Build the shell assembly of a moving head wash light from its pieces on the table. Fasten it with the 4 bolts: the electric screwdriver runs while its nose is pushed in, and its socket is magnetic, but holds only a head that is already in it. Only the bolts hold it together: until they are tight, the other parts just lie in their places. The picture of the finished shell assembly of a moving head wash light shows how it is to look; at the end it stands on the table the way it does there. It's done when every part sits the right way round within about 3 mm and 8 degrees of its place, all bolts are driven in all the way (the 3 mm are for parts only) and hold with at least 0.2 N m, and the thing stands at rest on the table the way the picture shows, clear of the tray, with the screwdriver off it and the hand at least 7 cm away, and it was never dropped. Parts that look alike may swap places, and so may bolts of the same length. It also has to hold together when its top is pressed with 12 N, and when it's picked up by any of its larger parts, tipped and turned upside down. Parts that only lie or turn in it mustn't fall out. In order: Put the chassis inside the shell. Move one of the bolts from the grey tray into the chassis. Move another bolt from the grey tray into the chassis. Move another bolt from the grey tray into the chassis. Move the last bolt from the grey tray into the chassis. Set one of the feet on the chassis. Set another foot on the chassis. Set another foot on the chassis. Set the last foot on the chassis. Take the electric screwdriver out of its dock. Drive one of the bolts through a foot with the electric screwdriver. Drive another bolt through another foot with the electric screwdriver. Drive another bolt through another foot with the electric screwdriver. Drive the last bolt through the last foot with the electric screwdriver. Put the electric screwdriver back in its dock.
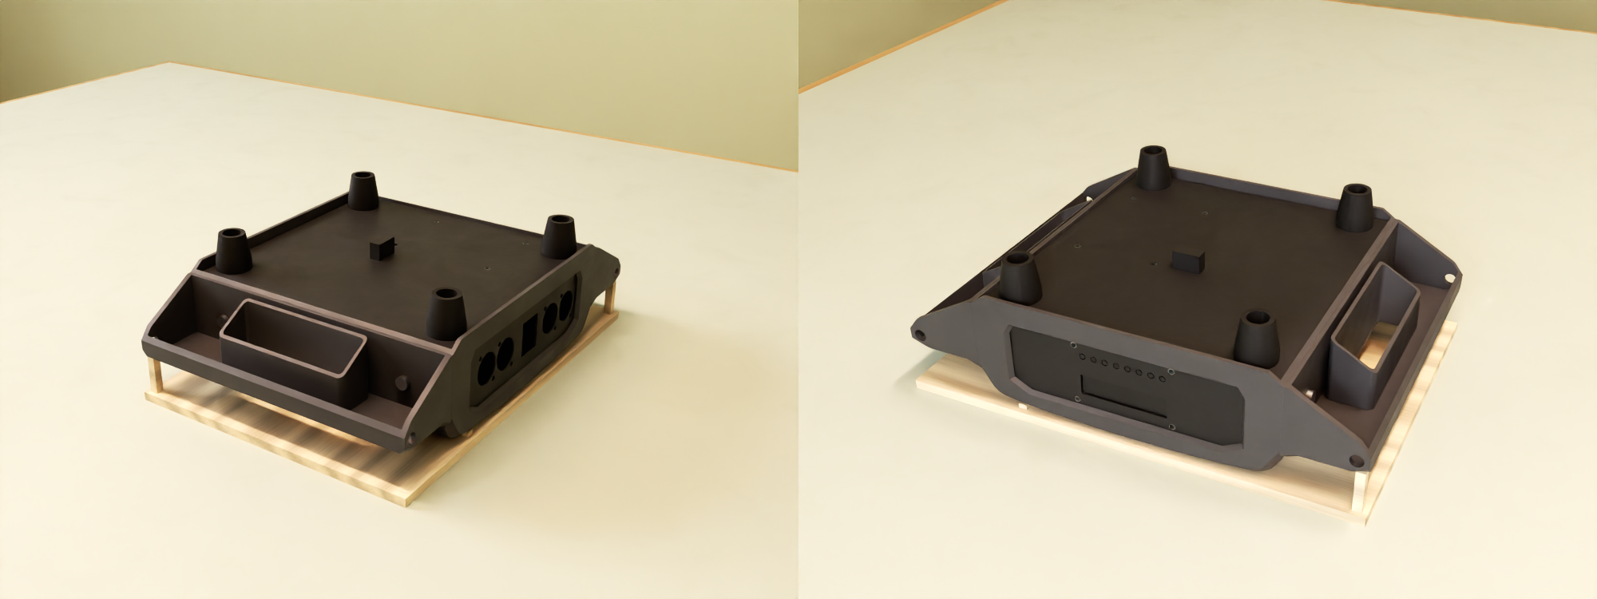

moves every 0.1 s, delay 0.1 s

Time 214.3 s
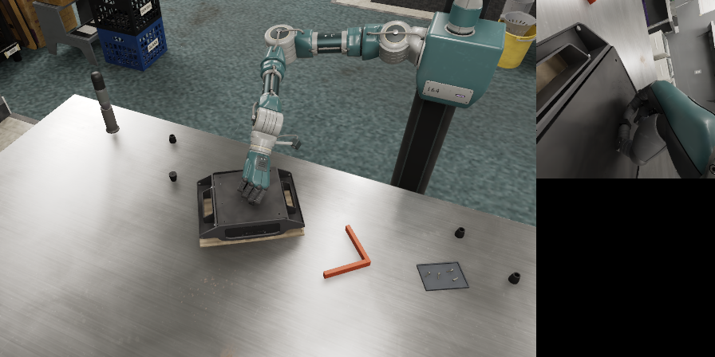C545 R485733461456589486518494402000t517534607i519556608m507543574r490540566l479539560e510674571

Rt501506496i501492495m500500499r500500498l500500498
Rt502511494i503487493m500500497r500500497l501500497
R501499501t502514492i503486491m500500497r500500497
Rm500500497r500500497l501501497
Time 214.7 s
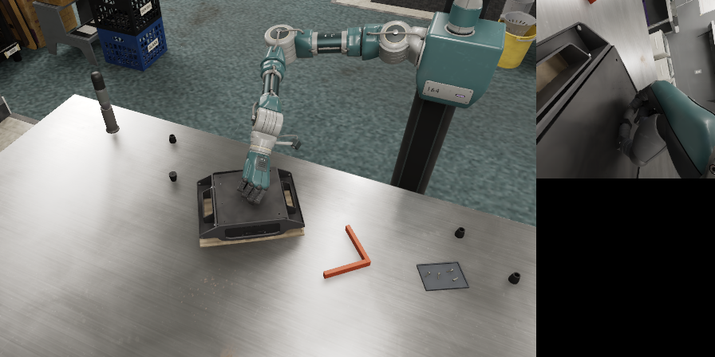C545 R485733461456589486518494402000t517535606i519554607m507544572r490540564l479539558e510674571

R500498501t502516491i503485490m500500497r500500497
R501498500m500500497r500500497l500500498
Rm500500497r500500497l500500498
R502496500m500500497l500500498
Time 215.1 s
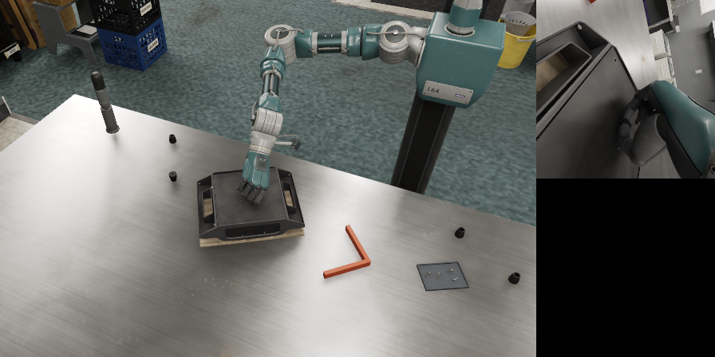C545 R485734461456589487518494402000t518535606i519554608m507544568r490540560l479540555e510674571

R502493501i503485489m500500497r500501497l500501498
R502493501500500500500m500500497l500501498
R502494500m500501498
R502496500m500501498r500501499l500501499
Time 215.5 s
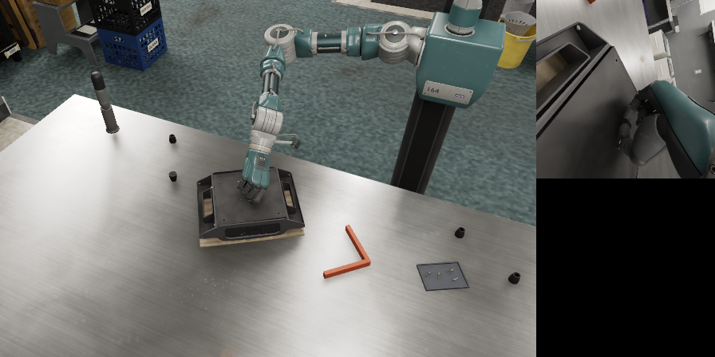C545 R485732461456589487518494402000t518535606i519554608m507544564r490541557l479541552e510674571

R503496500m500501499
R503496501r499501499l500501499
Rr499501499
hold
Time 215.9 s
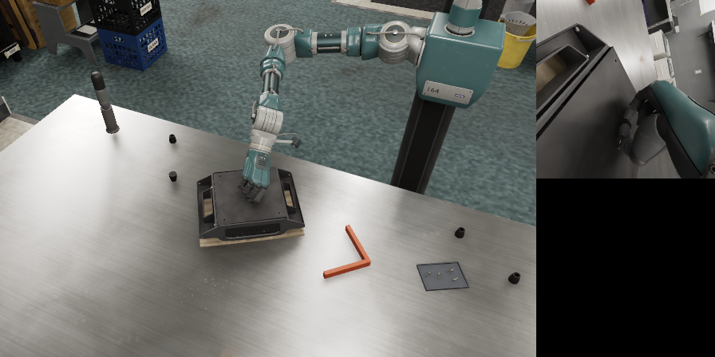C545 R485732461456589487518494402000t518535606i519554608m507545563r490542556l478542551e510674571

hold
R502497501r500501500
R502496501500500501500
R502494501
R502492500499500502500
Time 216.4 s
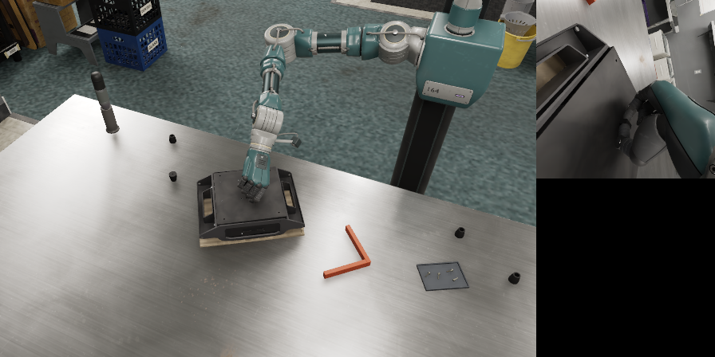C545 R485731461455588486518494402000t518535606i519554608m507545563r490543556l478542551e510674571

R502491500499500502500
R503492500500500502500
R502494500500500502500
R502495500
